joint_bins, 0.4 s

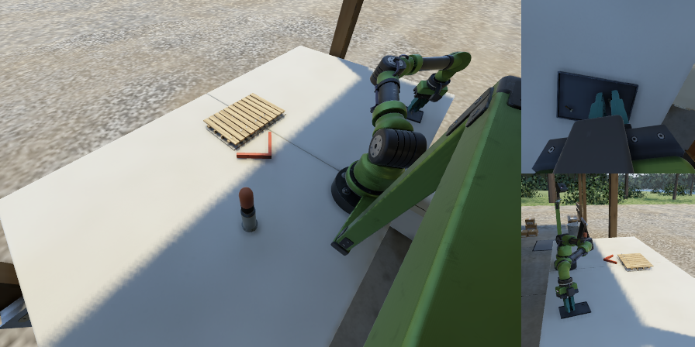R joints 58 83 -83 66 61 98 -92, 9 -587 786, 9 -18 -98, -89 -47 1, 15. Camera 29 445 1297, 40 -44 -80, -74 -67 0

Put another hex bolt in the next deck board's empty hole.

129 130 130 127 130 125 129 49
